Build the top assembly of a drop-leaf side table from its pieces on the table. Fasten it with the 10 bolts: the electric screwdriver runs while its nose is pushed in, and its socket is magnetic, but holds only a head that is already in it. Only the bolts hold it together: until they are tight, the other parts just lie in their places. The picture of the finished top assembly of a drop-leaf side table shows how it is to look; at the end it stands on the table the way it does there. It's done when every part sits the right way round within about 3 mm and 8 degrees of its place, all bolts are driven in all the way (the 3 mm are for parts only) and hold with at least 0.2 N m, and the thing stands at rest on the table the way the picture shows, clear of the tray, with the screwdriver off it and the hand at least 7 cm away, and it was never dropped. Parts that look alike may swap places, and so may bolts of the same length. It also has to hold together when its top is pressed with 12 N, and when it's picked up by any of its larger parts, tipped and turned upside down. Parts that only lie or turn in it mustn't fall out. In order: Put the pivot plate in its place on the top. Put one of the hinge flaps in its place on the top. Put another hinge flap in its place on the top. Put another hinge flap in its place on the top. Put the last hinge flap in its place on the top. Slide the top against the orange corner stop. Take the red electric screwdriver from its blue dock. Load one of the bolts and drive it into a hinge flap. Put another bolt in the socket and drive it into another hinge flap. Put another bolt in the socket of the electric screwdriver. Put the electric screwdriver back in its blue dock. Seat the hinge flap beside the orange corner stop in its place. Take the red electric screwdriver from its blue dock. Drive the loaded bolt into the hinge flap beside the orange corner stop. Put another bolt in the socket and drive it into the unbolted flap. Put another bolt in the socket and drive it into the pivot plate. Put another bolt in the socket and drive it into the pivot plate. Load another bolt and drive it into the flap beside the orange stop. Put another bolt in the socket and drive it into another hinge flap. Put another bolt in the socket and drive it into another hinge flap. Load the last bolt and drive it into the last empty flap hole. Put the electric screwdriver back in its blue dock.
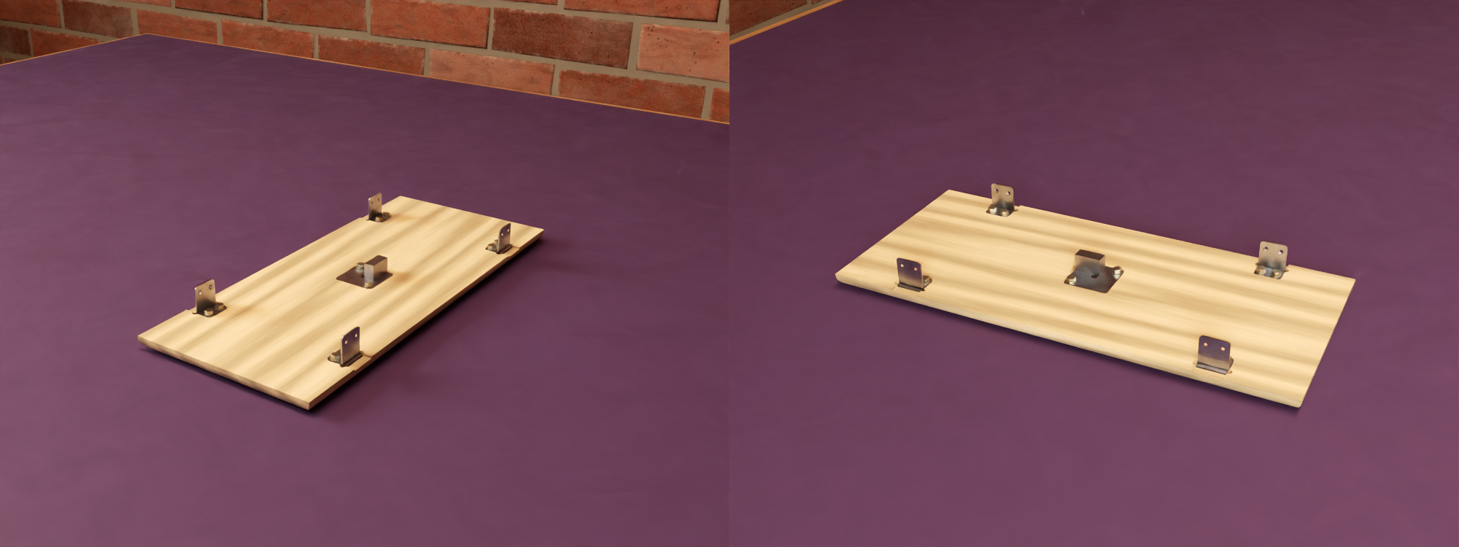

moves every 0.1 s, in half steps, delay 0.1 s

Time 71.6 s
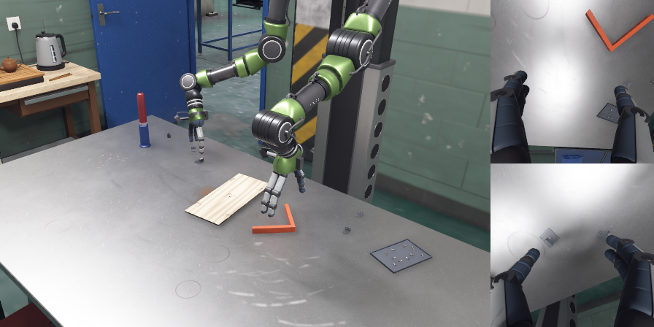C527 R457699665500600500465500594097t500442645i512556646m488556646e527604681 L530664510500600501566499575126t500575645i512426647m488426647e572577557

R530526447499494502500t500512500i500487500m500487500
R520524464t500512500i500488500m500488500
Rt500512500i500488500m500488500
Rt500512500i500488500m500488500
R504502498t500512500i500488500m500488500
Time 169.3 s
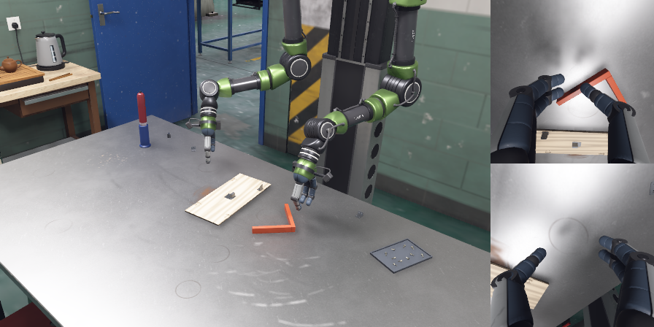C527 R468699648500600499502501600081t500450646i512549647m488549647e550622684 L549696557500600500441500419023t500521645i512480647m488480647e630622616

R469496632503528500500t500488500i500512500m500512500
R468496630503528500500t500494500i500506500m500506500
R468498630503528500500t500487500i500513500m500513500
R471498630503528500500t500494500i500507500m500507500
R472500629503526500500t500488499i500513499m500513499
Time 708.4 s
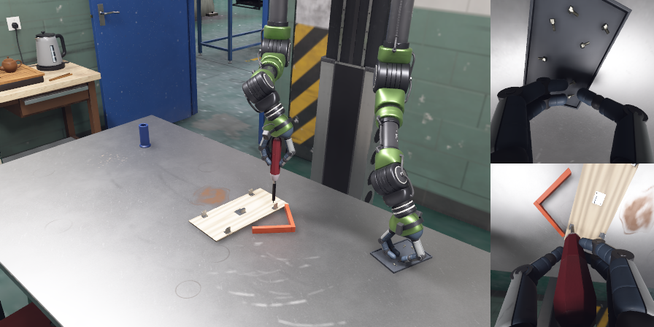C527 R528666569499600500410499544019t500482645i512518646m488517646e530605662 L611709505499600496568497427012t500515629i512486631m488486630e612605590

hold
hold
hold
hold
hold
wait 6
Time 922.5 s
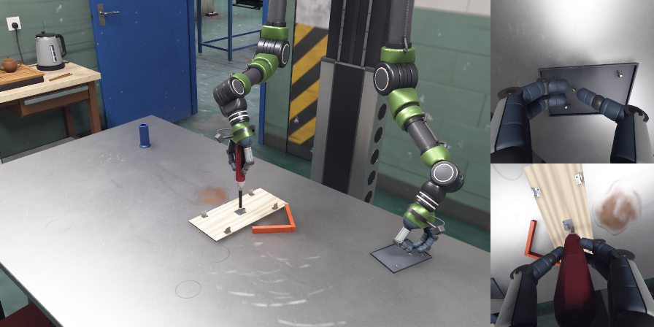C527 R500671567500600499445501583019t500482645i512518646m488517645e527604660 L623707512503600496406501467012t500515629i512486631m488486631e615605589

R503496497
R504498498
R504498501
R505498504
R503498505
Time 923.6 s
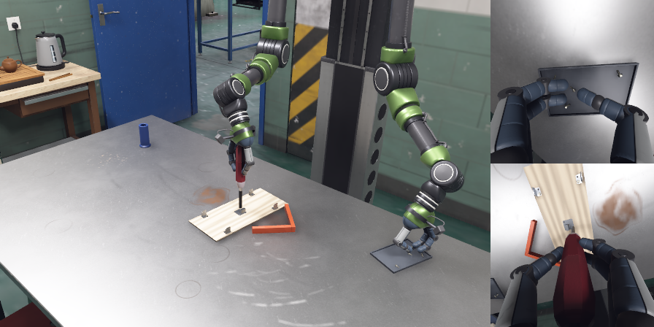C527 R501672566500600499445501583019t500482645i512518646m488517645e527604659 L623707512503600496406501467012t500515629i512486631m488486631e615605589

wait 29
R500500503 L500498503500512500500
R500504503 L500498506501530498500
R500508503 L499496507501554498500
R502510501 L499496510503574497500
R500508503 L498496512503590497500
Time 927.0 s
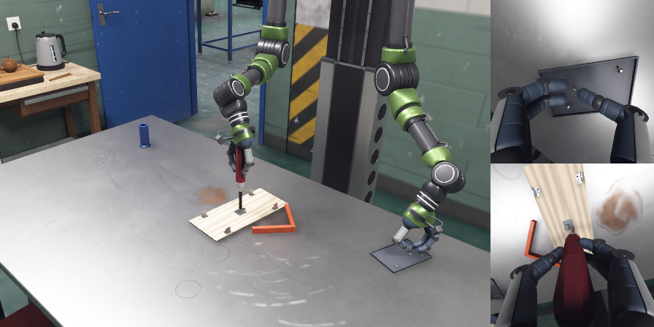C527 R501672566500600499445501583019t500482645i512518646m488517645e527604659 L623707512503600496402502480012t500515629i512486631m488486631e616605587

R502508504 L498498512505598497500
R500508503 L495498512505604497500
R500508503 L497498510505606497500
L497496510505606497500
L498496512505606497500
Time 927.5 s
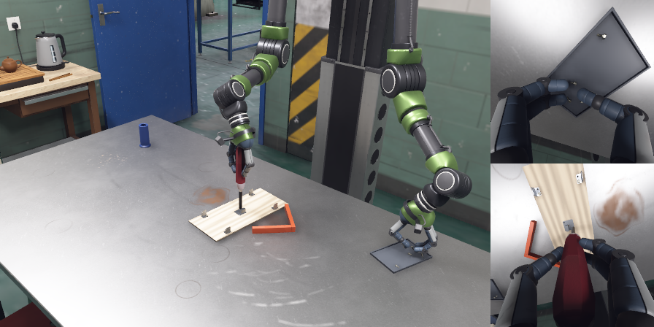C527 R501673566500600499445501583019t500482645i512518646m488517645e526604659 L622707514502600496411504545012t500515629i512486631m488486631e618603578

R500508506 L497494513505606497500
L497494513505606497500
R500508506 L497496513505606497500
R502508504 L497496513505606497500
L497496513504606495500
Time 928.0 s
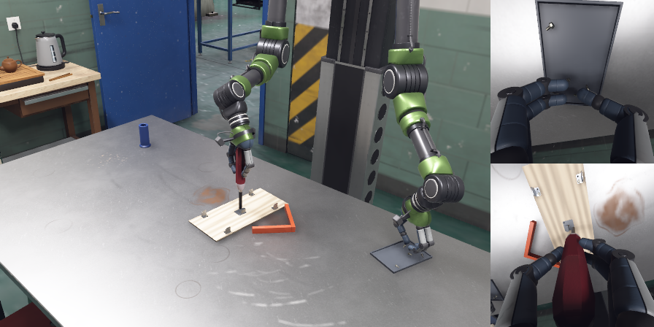C527 R500674566500600499445501583019t500482645i512518646m488517645e526604659 L622706516502600497464504593012t500515629i512486631m488486631e617602573

R502510504 L497496513504606495500
L497498513504606495500
L497498513504606495500
R500510506i500483494 L495498515504604495500
L495498512504602495500
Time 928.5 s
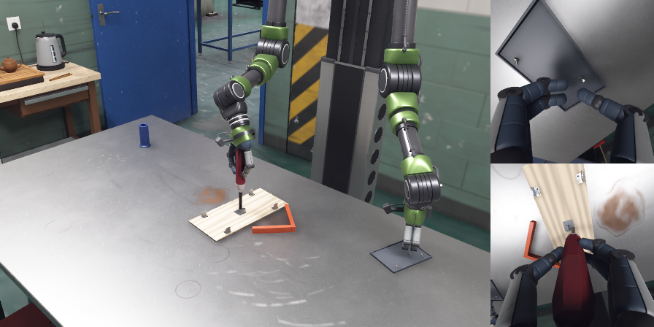C527 R501674566500600499445501583019t500482644i512518646m488517645e526604659 L621706519502600498536501593012t500515629i512486631m488486631e614603575

R499510504 L497502513504592495500
L498508512504578495500
R499512504 L499512510503558497500
Rm500485495 L500516506501538498500
L502514504
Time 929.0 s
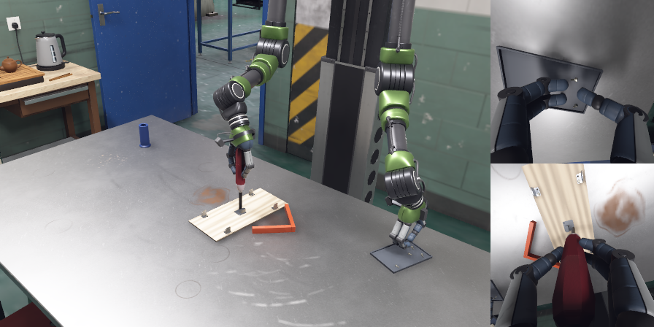C527 R500674566500600499445501583019t500482644i512518646m488517645e526604658 L620707521504600499583498556012t500515629i512486631m488486631e612604583

hold
hold
L499500502
hold
hold
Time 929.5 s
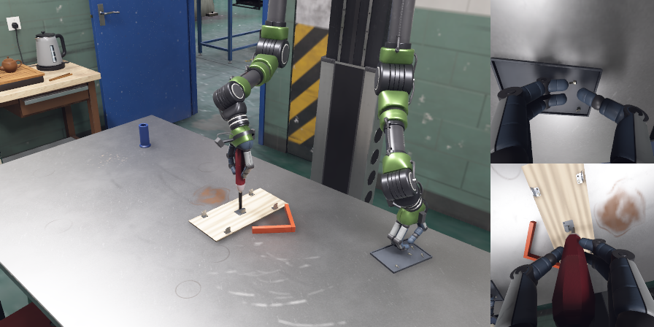C527 R500674566500600499445501583019t500482644i512518646m488517645e526604658 L621709521504600499587497549012t500515629i512486631m488486631e612604583

hold
hold
hold
hold
hold
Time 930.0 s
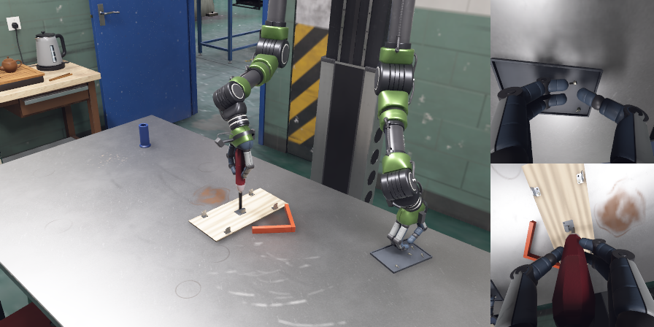C527 R500674566500600499445501583019t500482644i512518646m488517645e526604658 L621709521504600499587497549012t500515629i512486631m488486631e612604583

hold
hold
hold
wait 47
L499502502498504499500
L499506502498510499500
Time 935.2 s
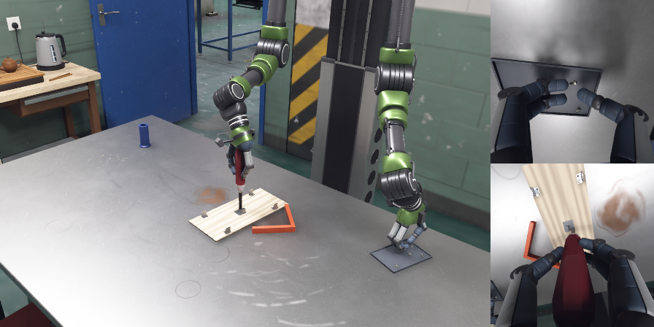C527 R500674566500600499445501583019t500482644i512518646m488517645e526604658 L621709521504600499587497549012t500515629i512486631m488486631e612604583

L499512502500512500500
L499514502500510500500
Rm500485494 L498514499
L500512500
L500510500
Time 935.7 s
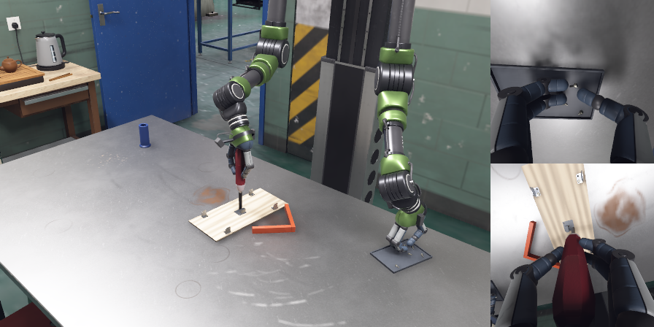C527 R500674566500600499445501583019t500482644i512518646m488517645e526604658 L620711521504600498590497544012t500515629i512486631m488486631e612604582

Lt500500501
hold
R502508504
Li500499501
hold
Lt500501502
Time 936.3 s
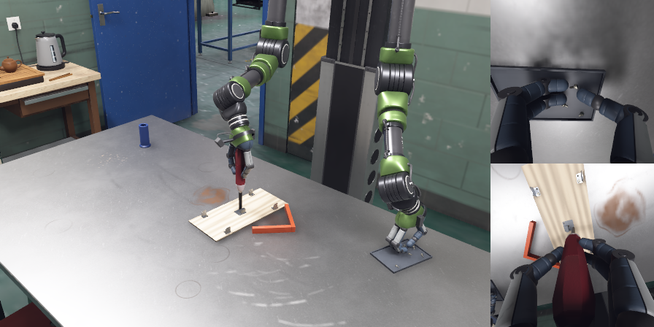C527 R500674566500600499445501583019t500482644i512518646m488517645e526604658 L620712521504600498590497544011t500515628i512486630m488486631e612604581

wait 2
Lt500501502
Li500499501
Lt500497502i500503501m500504500
Lt500496501i500505500m500505500
Lm500505500
Lt500496500i500505500m500505500
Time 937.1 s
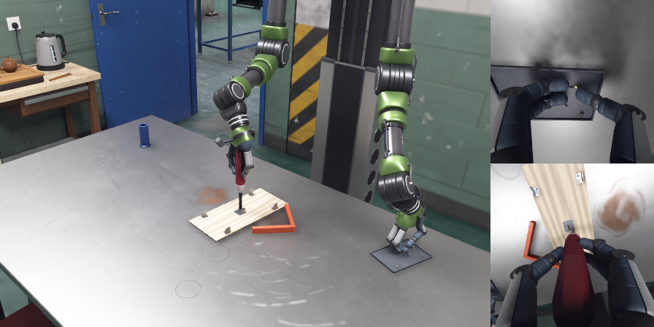C527 R500674566500600499445501583019t500482644i512518646m488517645e526604658 L620712521504600498590497543006t500512629i512488631m488488631e612604581

Lt500496501i500505500m500505500
Lt500496501m500505500
Lt500499501i500501500m500501500
Lt500499500i500501500m500502499
Lt500498499i500503499m500503498
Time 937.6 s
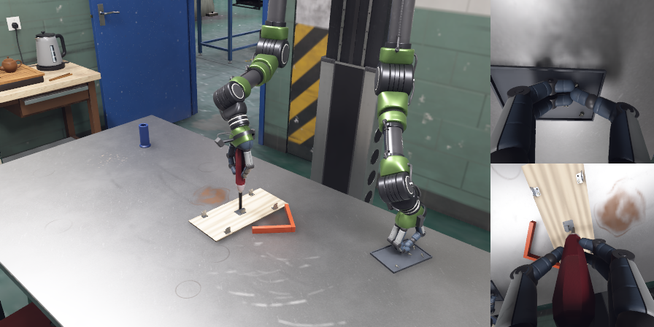C527 R500674566500600499445501583019t500482644i512518646m488517645e526604658 L620712521504600498590497543000t500506628i512494630m488495631e612604581

Lt500496498i500504499m500504498
hold
Rt500520492 L500498503t500498500i500501500
Rm500485495 L500490503t500500501
L500484503
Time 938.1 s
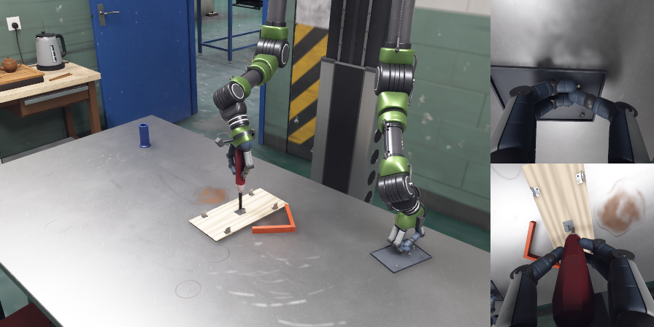C527 R500674566500600499445501583019t500482644i512518646m488517645e526604658 L620712521504600498590497543000t500504627i512497629m488496630e612604581

L500478503t500499500
L500472503i500501499m500502499
L500470503
hold
L500488503
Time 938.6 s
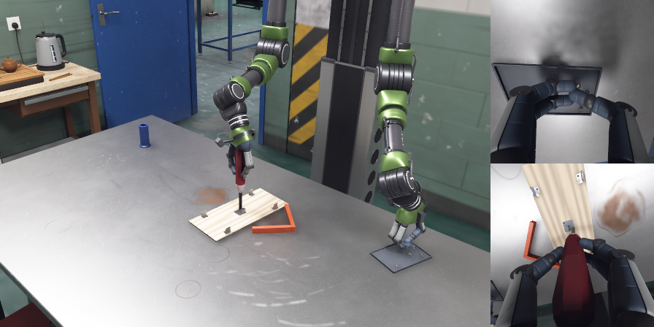C527 R500674566500600499445501583019t500482644i512518646m488517645e526604658 L620708521504600498590497544000t500504628i512497630m488496630e612604585

L500494503
hold
hold
hold
hold
hold
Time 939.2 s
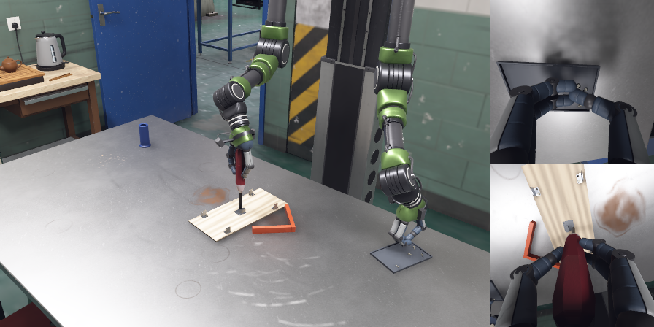C527 R500674566500600499445501583019t500482644i512518646m488517645e526604658 L620707521504600498590497544000t500504628i512497630m488496630e612604586

hold
hold
hold
hold
hold
hold
hold
hold
hold
hold
hold
hold
hold
Ri500484494
hold
hold
hold
hold
hold
hold
hold
hold
hold
hold
Rt500520491
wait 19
R500506506 L496500502502496501500
R499502507 L489498504503486505500
R496500507498500496500 L480496504506474508500
R488498508498500490500 L472494508507464511500
R478498510496500483500 L467494508510458513500
R466500515492500475500 L462492510511452515500
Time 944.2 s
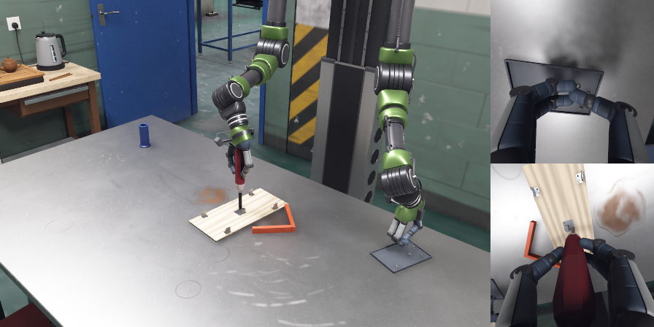C527 R500674566502600498445503583019t500482644i512518646m488517645e526604659 L618706521501600501585499553000t500504628i512497630m488496630e612604584

R455504519489500467500 L460492510513448516500
R448508521487500460500 L458492512513446516500
R444512523487500457500 L458492512514444517500
R442516522487500457500 L456490515514444517500
R446514520487500460500 L456490515514444517500
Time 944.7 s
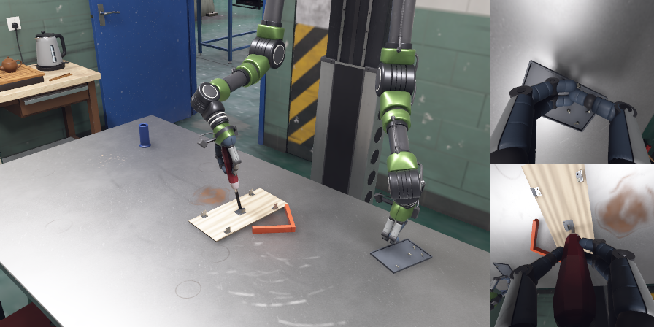C527 R492674569524597492447520583019t500482644i512518646m488517645e520603655 L610705523489599507561501579000t500504628i512497630m488496630e612603578

R453510518487500466500 L456492515514444517500
R461500514489500472500t500519492i500483494 L457492513513444519500
R472484511493500481500m500484494 L457492513513442519500
R488470505498500487500 L459492515513442519500i500502499
R508460497499500492500 L459494517513442519500m500503499
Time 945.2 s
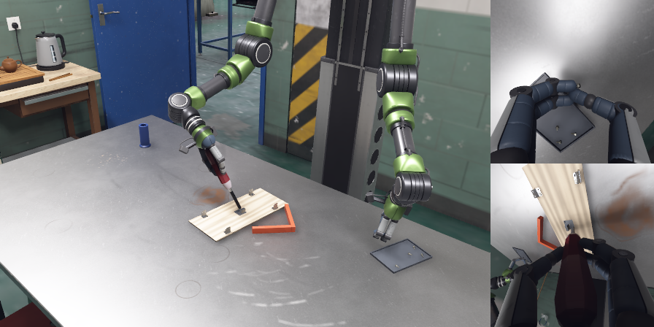C527 R483676572545588484454538580019t500482644i512519646m488518646e509600648 L600703525475596508526498597000t500504628i512497630m488496630e613603576

R531458485501500493500 L459494517513444519500
R557462470501502490500 L457494516513444519500
R581470454503502487500 L456492515513444519500
R603478441504504483500 L456492515514442517500
R618488432504504480500 L454492516514442517500
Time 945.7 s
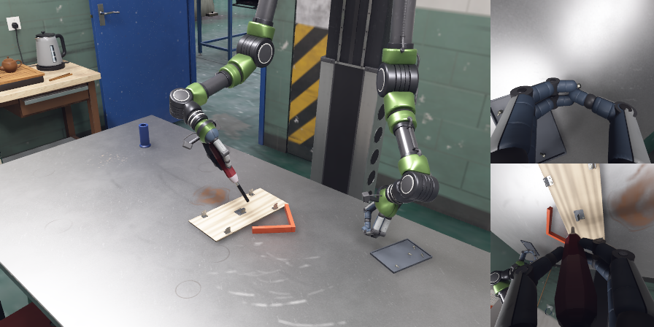C527 R490669568551585484458541581019t500482644i512519646m488518646e511601649 L591702528461592504487490599000t500504628i512497630m488496630e614604580

R625492430503506479500 L456492515513442519500
R629496432503506479500 L457492516511444518500
R632498431503506479500 L459492515511446518500
R632498431503506479500 L459490515510450516500
R628496430503504479500 L461490514510456513500
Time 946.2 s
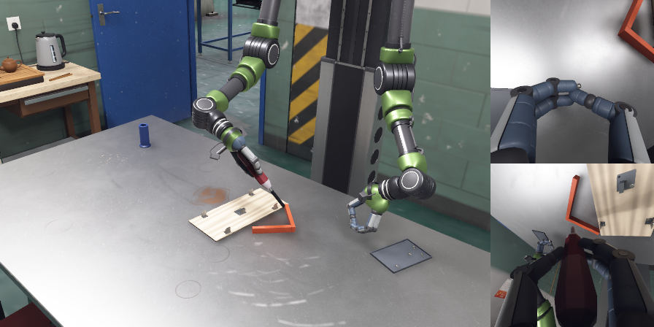C527 R514667554562577485466543583019t500482644i512519646m488518646e516601645 L582701531451587495452478585000t500504628i512497630m488496630e614605588

R620496434504504480500 L464488511508464512500
R606496440503504481500 L468488510507472511500
R587500453502504486500 L474486506503478508500
R563502467501504490500 L479488509
R541502480 L485490505500492503500
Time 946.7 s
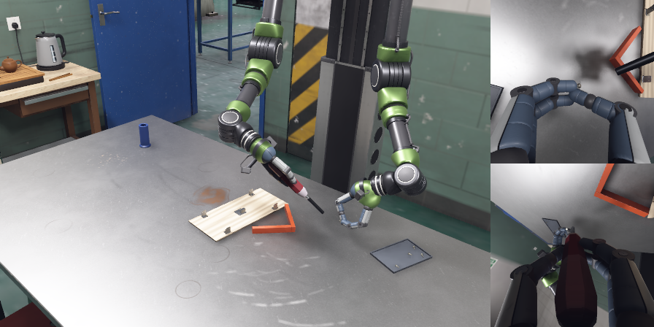C527 R537667541571569485474545585019t500482644i512519646m488518646e520599637 L575699532446583487435469570000t500504628i512497630m488496630e613605596

R522500490 L492492506
hold
hold
L499498502
hold
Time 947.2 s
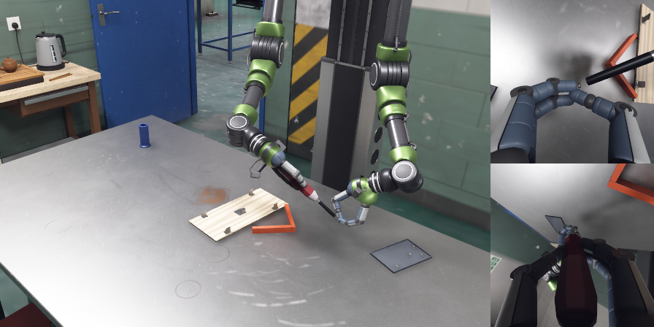C527 R543668538572567485476545586019t500482644i512519646m488518646e521598635 L573697533446583485433468567000t500504628i512497630m488496630e613605598

hold
L502498501
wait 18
Ri500482493
hold
hold
hold
hold
hold
hold
hold
hold
hold
hold
L497498503
L495494503
L493490502
L492488501
L493490502
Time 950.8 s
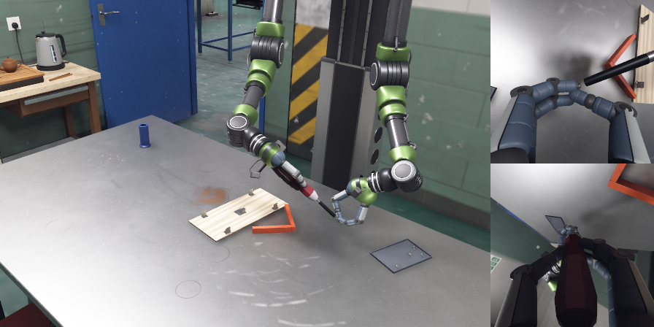C527 R543668538572567485476545586019t500482644i512519646m488518646e521598635 L573697533446583485433468567000t500504628i512497630m488496630e613605599

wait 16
Rm500484493
Rt500518493
hold
hold
hold
hold
hold
hold
hold
hold
hold
hold
hold
hold
R500498503498498499500
R503500503494496500500
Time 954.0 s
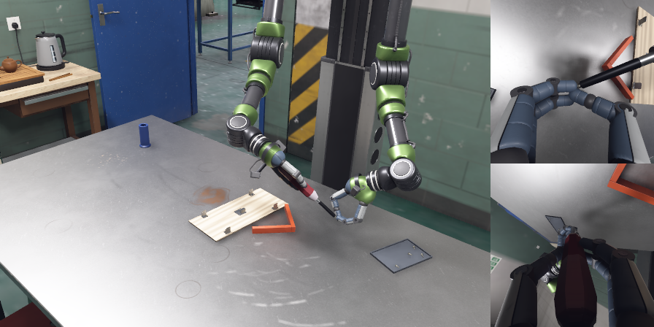C527 R543668538572567485476545586019t500482644i512519646m488517645e521598635 L572696533446583485433468567000t500504628i512497630m488496630e613605599

R503500503494494500500
R504498501494496500500
hold
R503498503
hold
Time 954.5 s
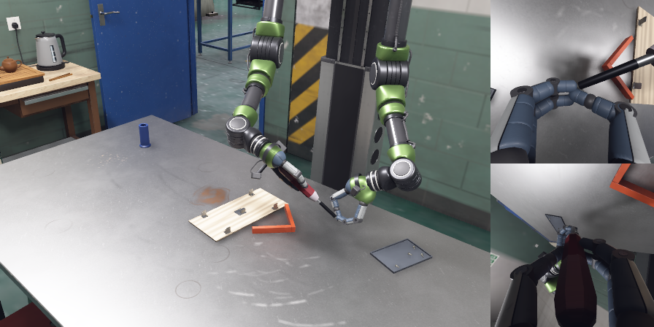C527 R543668538573567485474548584019t500482644i512519646m488517645e520598634 L572696533446583485433468567000t500504628i512497630m488496630e613605599

R499500504
hold
R499498502
R500498500
R500496500m500484494
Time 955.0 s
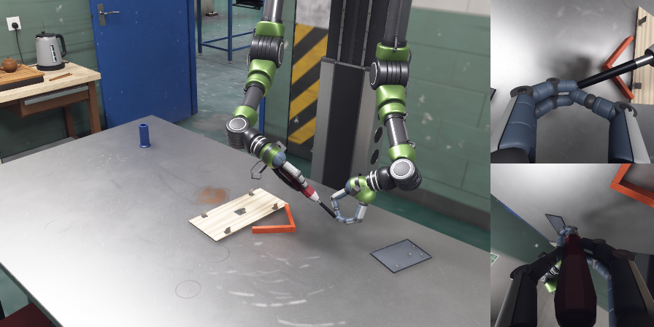C527 R543668538573567484474548584019t500482644i512519646m488517645e520598634 L572696533446583485433468567000t500504628i512497630m488496630e613605599

R502496501
R503496503
hold
R503498505
R500498506
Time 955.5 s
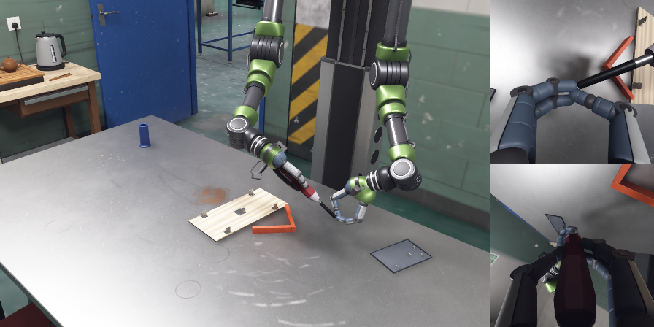C527 R543668537573567485474548584019t500482644i512519646m488517646e520598633 L572696533446583485433468567000t500504628i512497630m488496630e613605599

R499500504
R497500503
R497500500
R500498500
hold
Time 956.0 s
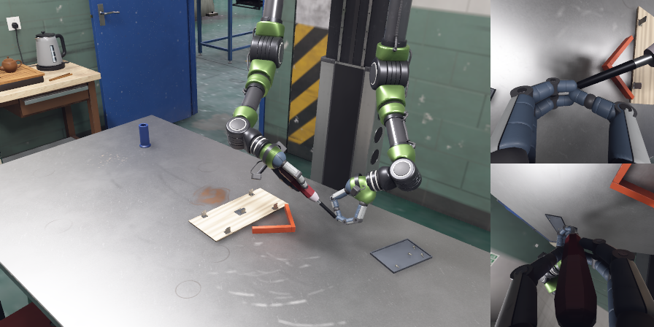C527 R543668538573567484474548584019t500482644i512519646m488517646e520598633 L572696533446583485433468567000t500504628i512497630m488496630e613605599

R503496503
hold
hold
hold
hold
hold
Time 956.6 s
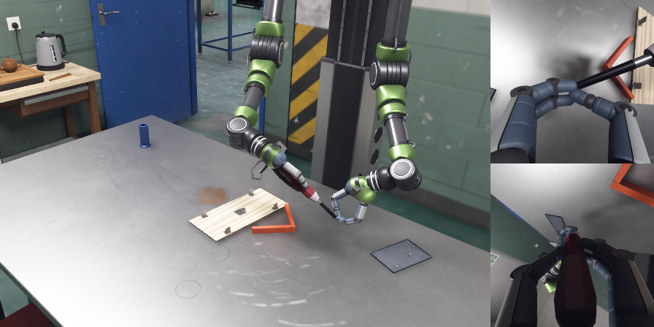C527 R543668538573567484474548584019t500482644i512519646m488517646e520598633 L572696533446583485433468567000t500504628i512497630m488496630e613605599

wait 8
L502500501
L503502500
L506504500
L508506499
L513508500
hold
L507504501m500502499
